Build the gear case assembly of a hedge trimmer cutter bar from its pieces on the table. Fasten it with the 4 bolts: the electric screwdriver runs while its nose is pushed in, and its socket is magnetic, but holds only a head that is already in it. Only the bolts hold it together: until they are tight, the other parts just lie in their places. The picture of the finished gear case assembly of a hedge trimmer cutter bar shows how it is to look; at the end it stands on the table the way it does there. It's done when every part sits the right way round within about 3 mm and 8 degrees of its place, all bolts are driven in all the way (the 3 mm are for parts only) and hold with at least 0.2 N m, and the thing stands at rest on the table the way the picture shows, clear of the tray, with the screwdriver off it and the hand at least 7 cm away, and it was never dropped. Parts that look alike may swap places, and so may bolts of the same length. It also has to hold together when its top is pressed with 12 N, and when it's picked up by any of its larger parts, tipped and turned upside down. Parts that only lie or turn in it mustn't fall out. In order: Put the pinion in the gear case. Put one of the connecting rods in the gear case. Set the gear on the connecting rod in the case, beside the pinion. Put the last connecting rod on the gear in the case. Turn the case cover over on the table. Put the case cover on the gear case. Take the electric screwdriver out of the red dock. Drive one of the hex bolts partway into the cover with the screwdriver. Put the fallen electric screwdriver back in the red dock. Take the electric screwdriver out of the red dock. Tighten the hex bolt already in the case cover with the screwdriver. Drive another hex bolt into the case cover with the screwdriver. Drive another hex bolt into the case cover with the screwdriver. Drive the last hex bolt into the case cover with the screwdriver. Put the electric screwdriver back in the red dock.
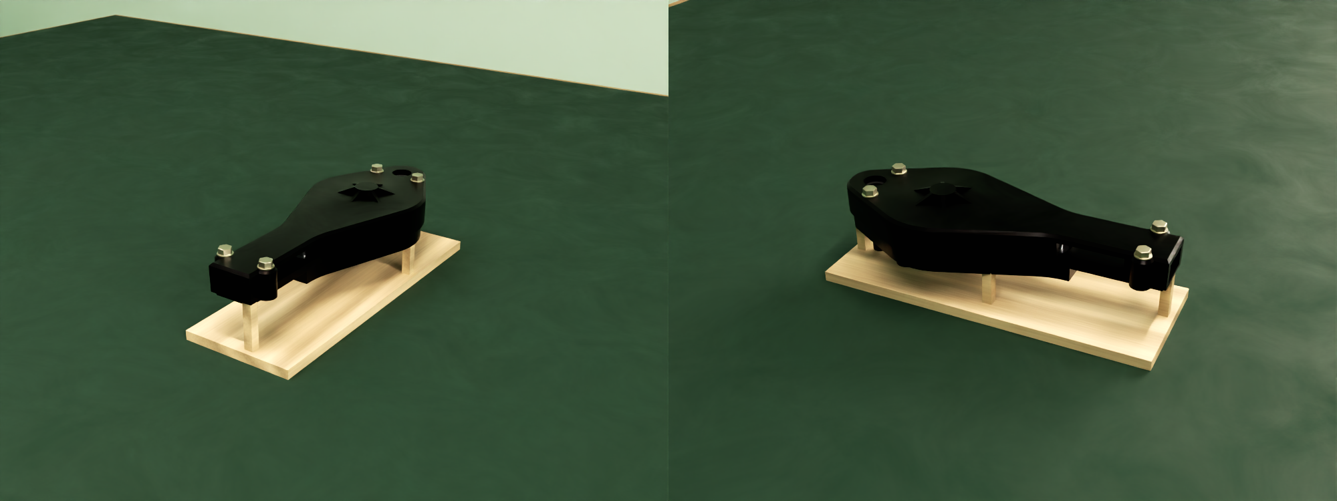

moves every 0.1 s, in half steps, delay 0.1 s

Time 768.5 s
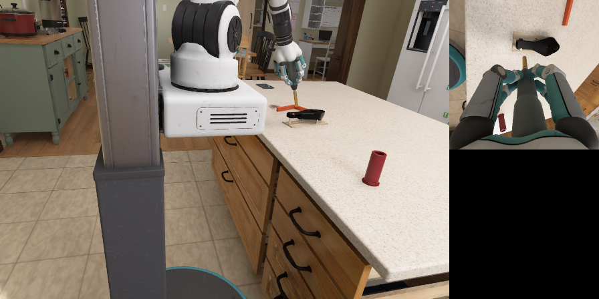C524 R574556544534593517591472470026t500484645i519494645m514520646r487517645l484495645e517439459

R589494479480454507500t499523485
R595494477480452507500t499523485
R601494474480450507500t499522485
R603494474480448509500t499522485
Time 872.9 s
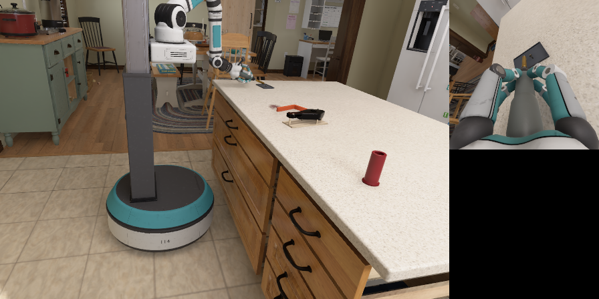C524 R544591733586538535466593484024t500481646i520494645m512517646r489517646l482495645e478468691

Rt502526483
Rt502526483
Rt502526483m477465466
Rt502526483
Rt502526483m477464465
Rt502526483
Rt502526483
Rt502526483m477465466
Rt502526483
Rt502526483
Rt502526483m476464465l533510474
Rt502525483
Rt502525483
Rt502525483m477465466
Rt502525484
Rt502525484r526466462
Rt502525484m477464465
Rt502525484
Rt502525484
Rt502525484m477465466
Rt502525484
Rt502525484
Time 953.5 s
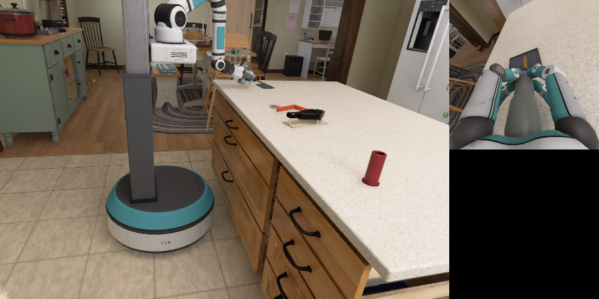C524 R546591725583535544478592467024t500481645i520494646m512517645r489516646l482495645e485468685

Rt496527482
Rt496527482
Rt496527482
Rt496527482
Rt496527482
Rt496527481
Rt496527481
Rt496527481
Rt496527481
Rt496527481
Rt496527481
Rt496527481
Rt496527481i457509460
Rt496527481
Rt496527481
Rt496527481
Rt496527481
Rt496527481
Rt496527481
Rt496527481
Rt496527481
Rt496527481
Rt496527481
Rt496527481
Rt496527481
Rt496527481
Rt496527481
Rt496527481
Rt496527481
R500496496t496527481
R499494486500506502500t496527481
R503490474502512502500t496527481
R506486456502522504500t496527481l540510465
R509484439504530504500t496527481
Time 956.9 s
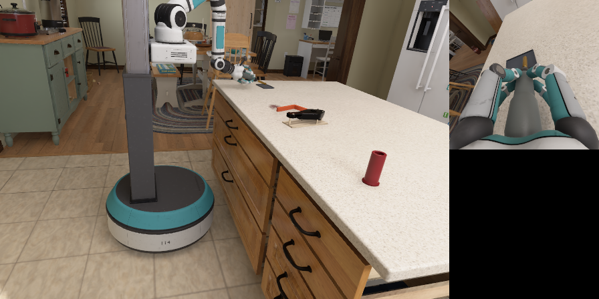C524 R547589720586536536474592470024t500481645i520494646m512517645r489516646l482495645e484466685

R506482434504534502500t496527481r522471473
R506482434504536502500t496527481i458511460
R508480431506536502500t496527482i458511461r522471474
R512478429508536500500t496527482
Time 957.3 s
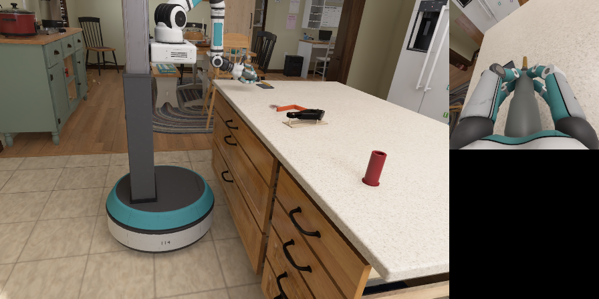C524 R549586705592537515466592481024t500481645i520494646m512517645r488516646l482494645e482462683

R512480431508538500500t496527482l540511466
R510482433508538500500t496527482
R510482435508538498500t496527481l540511465
R512484435508538496500t496527481
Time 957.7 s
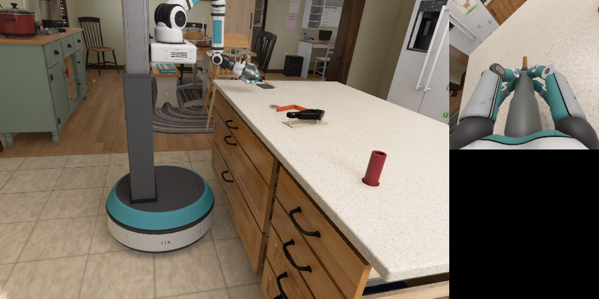C524 R552583690593536491464593497024t500481646i520494646m512517645r488516646l482494645e483460681

R514486435510538497500t496527481
R514486435510538497500t496527482
R511482439512538497500t496527482
R507482442512538495500t496527482
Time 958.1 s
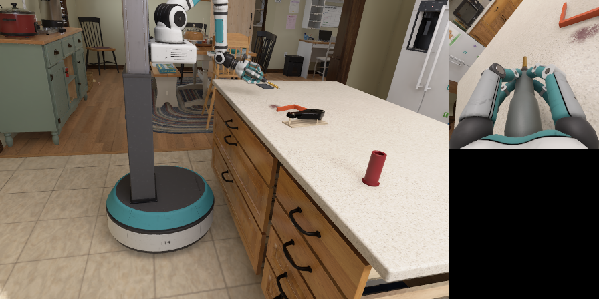C524 R555580676588536468467593514024t500481646i520494646m512517645r489516646l482494645e485458678

R507484442512538495500t496527481
R509486441512538493500t496527481
R511484443512540493500t496527481
R511486443514540493500t496527482
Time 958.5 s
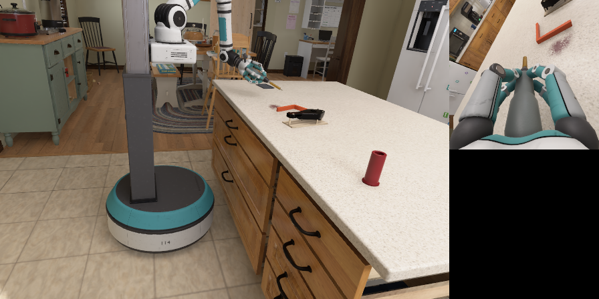C524 R557577663577536447478593531024t500481645i520494646m512517645r489516646l482494645e488457674

R513486443516540493500t496527481
R513486441516540493500t496527481
R513486445518540493500t496527481
R511484447518540491500t496527481
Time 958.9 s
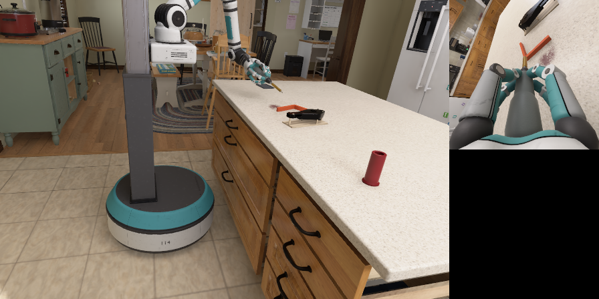C524 R559575650560540431495588546024t500481645i520494646m512517645r489516646l482494645e492456668

R511484447516540491500t496527481
R511484445513542489500t496527482
R511482441515544489500t496527482
R511482441517544489500t496527482
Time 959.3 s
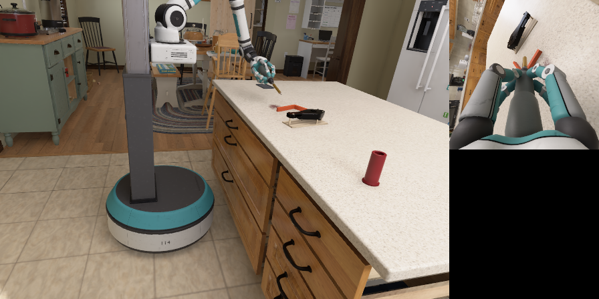C524 R561572638539545420518582554024t500481645i520494646m512517645r489516646l482495645e496455661

R513482443519544487500t496527482r521471474
R511482443519544487500t496527482
R509482441519544489500t496527481l540511464
R509484439519546489500t496527482
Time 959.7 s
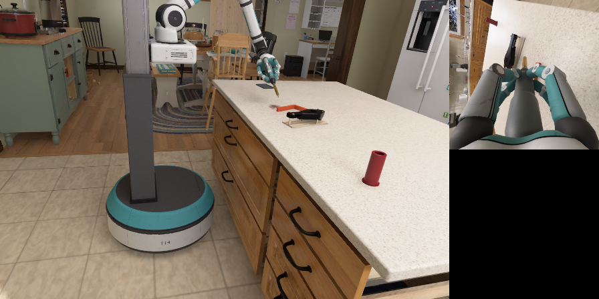C524 R563569626516554417544571555024t500481645i520494646m512517645r489516646l482495645e499452652

R511484439519548487500t496527482
R515484437517548485500t496527482
R514484435519550485500t496527482
R512486433521550483500t496527482
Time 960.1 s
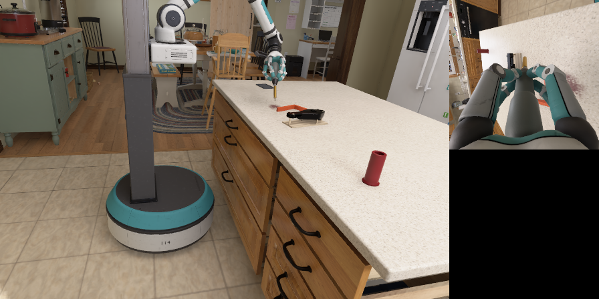C524 R565567613492565425569558543024t500481646i520494646m512517645r489516646l482495645e503452641

R512484431521550483500t496527482
R510484433521550485500t496527482
R510484433521552485500t496527481
R510482431521552483500t496527481
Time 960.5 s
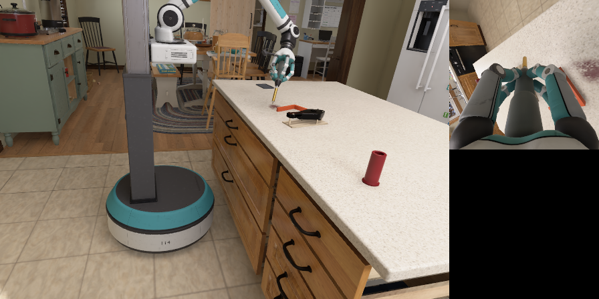C524 R568564599475578443588543520024t500481646i520494646m512517645r489516646l482495645e505451628

R510482429521552483500t496527481m478465465
R510482429521552483500t496527482
R512482425521552481500t496527481
R512482423523552481500t496528481
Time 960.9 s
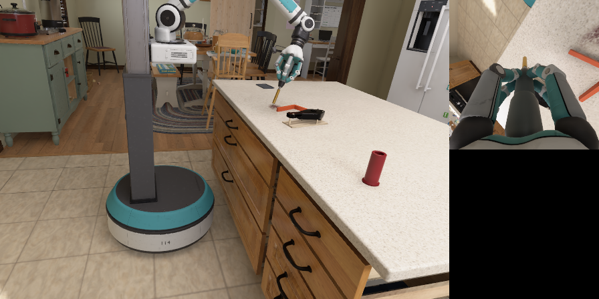C524 R570562584468589468595530488024t500480646i520494646m512517645r489516646l482495645e504451614

R510482421523552481500t496528481
R510482419523550481500t496528481
R510480421523550481500t496527481l541510464
R512480423523550481500t496527481
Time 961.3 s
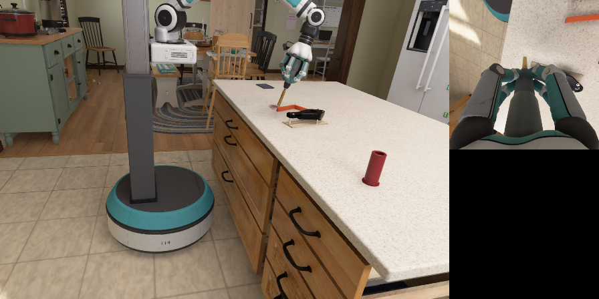C524 R573558567474597497587522457024t500481646i520494646m512517645r489516646l482495645e503453600

R512480425523548481500t496528481l540510464
R510480427523546481500t496528481l540510465
R506484434523542483500t496528481
R503494446521534487500t496528481
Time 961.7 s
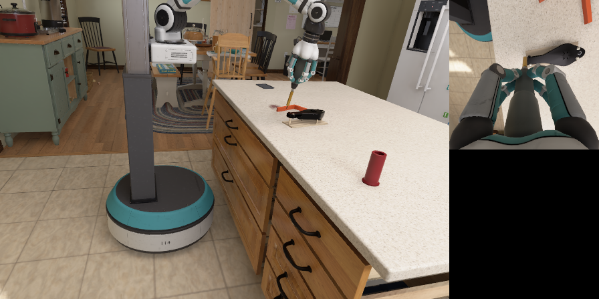C524 R576555552491597521570521432024t500480646i520494646m512517645r489516646l482494645e500457587

R499506474512520493500t496528481m478466465
R496514498t496528481
R498508508t496528481
Rt496528481
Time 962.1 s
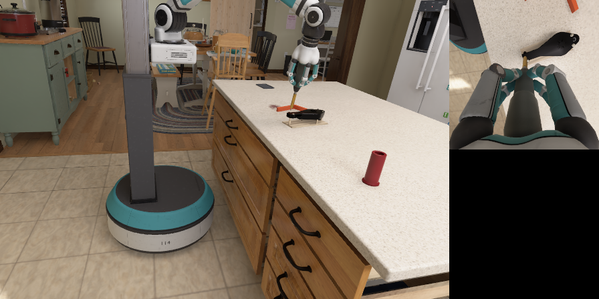C524 R577558549496596527565523427024t500480646i520494646m512517645r489516646l482494645e500459583

Rt496528481
R496496500t496528481
Rt496528481
Rt496528481
Rt496528481
Rt496528481
Rt496528481
Rt496528481
Rt496528481
Rt496528481
Rt496528481l540511465
Rt496528481
Rt496528481m479466466
Rt496528481
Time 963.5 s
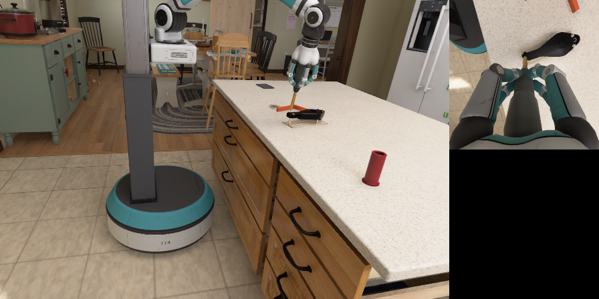C524 R576558549495596526565523427024t500480646i520494646m512517645r489516646l482494645e500459583

Rt496528481i457510461
Rt496528481
Rt496528481
Rt496528481
Rt496528481
Rt496528481
Rt496528481
Rt496528481
Rt496528481
Rt496528481
Rt496528481
Rt496528481
Rt496528481
Rt496528481
Rt496528481
Rt496528481
Rt496528481l540510464
Rt496528481
Rt496528481
Rt496528482r520471475l540510465
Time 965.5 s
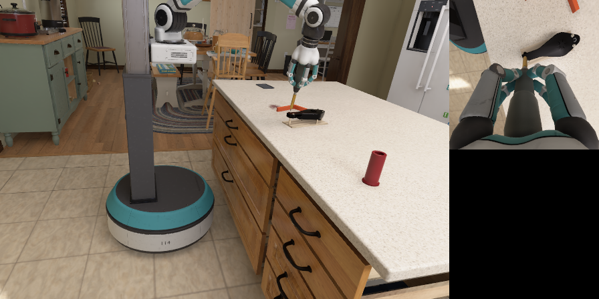C524 R576558549495596526565523427024t500480646i520494646m512517645r489516646l482494645e500459583

Rt496528482
Rt496528481
Rt496529480m479466467
Rt496529480r521472475l539511466
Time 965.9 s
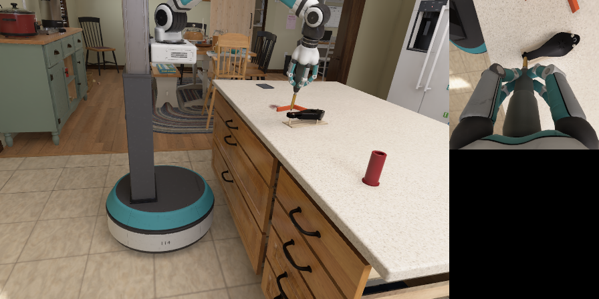C524 R576558549495596526565523427024t500480646i520494646m511517645r489515646l482494645e500459583

Rt496529480
Rt496529480l540511465
Rt496529480l540511464
R496496504t496529480
R494500508t496529480l540511465
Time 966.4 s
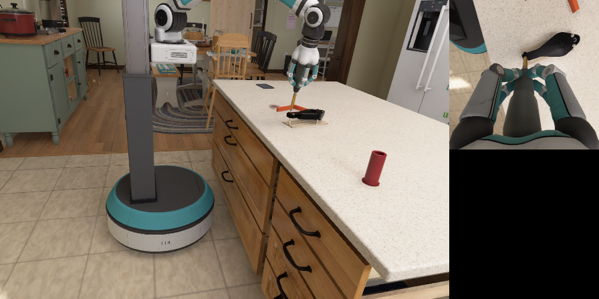C524 R576558549495596526565523427024t500480646i520494646m512517645r489516646l482494645e499459583

R495504512502500500500t496529480
R497506512t496529480i457509461
R497504510t496529480
Rt496529480
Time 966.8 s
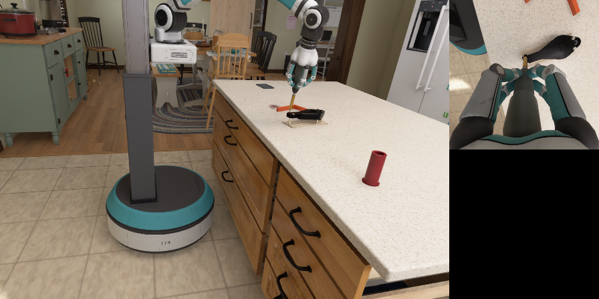C524 R576560551495596527565524428024t500480646i520494646m512516645r489516646l482494645e500458584

Rt496529480r520472475l540511464
Rt496529480
Rt496529480
Rt496529480l540510464
R498496500500502498500t496529480i457510461
R498498500t496529480m479467468
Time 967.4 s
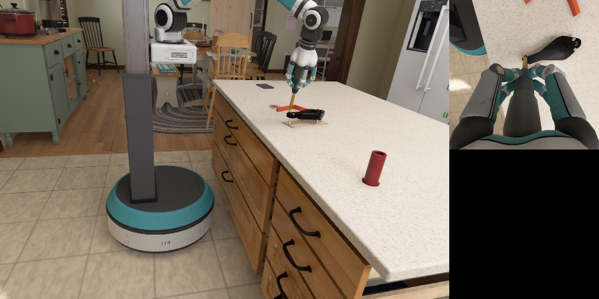C524 R576560551496596527565524428024t500480646i520494646m512516645r489516646l482494645e499458584

R498498500t496529480
R498500500t496529480
Rt496529480
R498496498t496529480
